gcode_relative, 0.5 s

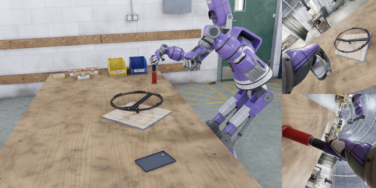R 561 -366 169, 93 16 -34, -16 99 2, 0, tips 65 96 79, 23 66 96, 4 58 91, -12 52 85. L 468 421 282, 0 0 -100, -99 -13 0, 0, tips 16 -41 106, 20 -50 107, 7 -45 63, -10 -43 56. Base. Camera 924 1770 646, -13 -94 -32, -99 15 -4

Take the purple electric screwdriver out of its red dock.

T1 G91 G1 X2.8 Y4.7 Z-1.2 A0.1 B0.1 C0.2 S0.0
T1 M100 (index) -0.9 -3.6 -2.2
T1 M100 (middle) 0.7 -1.9 -1.5
T1 M100 (ring) 0.3 -3.2 -2.7
